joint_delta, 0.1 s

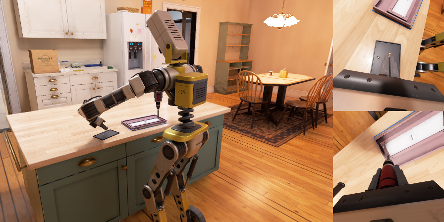R joints 74 62 -79 108 -98 90 -104, 417 -282 167, 0 0 -100, 49 87 0, 35. L joints 50 49 -69 77 -69 61 -81, 470 186 52, 0 -67 -74, -100 0 0, 2. Torso joints 426. Base. Camera -730 1027 620, 60 -74 -30, -77 -63 2

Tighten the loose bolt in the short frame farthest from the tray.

R496502499499499493499465 L500499500499500500500499 B500500500
